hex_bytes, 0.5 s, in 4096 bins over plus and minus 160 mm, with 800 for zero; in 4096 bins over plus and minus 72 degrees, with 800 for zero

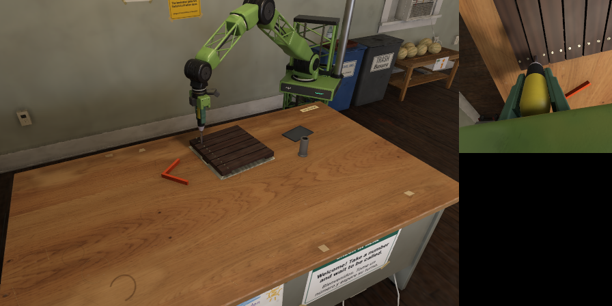R -138 709 1319, -1 100 1, 54 1 -84, 33. Base. Camera 876, 0 56 83, 100 1 0

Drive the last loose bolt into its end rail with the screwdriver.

7FE8057BA800800800FF4800800800
